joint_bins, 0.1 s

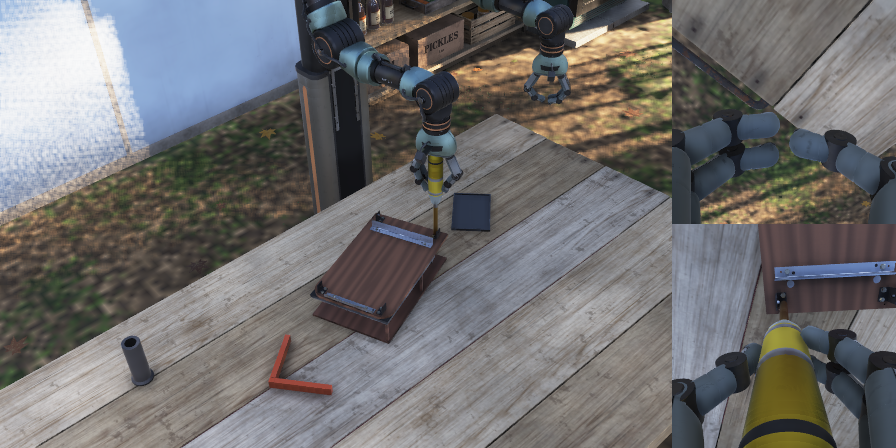R joints 27 -1 68 0 -95 159, 558 -230 980, -1 1 -100, -93 -36 1, 23, tips 0 -22 144, 12 19 146, -12 18 146. L joints 1 13 86 13 -87 37, 422 321 901, 0 0 -100, -78 -62 0, 6, tips 0 12 129, 12 -11 130, -12 -11 131. Torso joints 943. Base. Camera 1557 -1214 2012, -64 45 -63, 62 78 -8

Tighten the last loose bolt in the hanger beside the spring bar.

128 128 128 128 128 128 17 128 128 128 128 128 128 128 128 128 128 128 128 128 128 128 12 128 128 128 128 128 128 128 128 128 128 128 128 128
